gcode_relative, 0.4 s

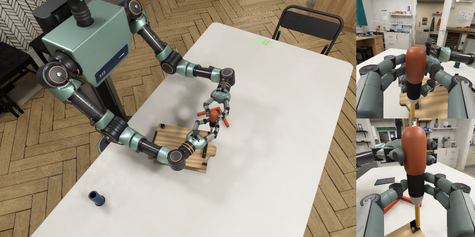R 631 16 200, 19 98 0, 98 -19 0, 23, tips 0 -19 144, 12 20 146, -12 20 146. L 632 25 249, 16 -99 1, -99 -16 1, 27, tips 0 22 145, 12 -22 146, -12 -22 146. Base. Camera 829 -524 1088, -32 46 -83, 86 51 -5

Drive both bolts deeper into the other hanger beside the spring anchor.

T1 G91 G1 X0.2 Y-0.1 Z5.2 A0.0 B0.0 C0.0 S7.9
T2 G91 G1 X0.3 Y-1.0 Z5.8 A0.0 B0.0 C0.0 S12.5
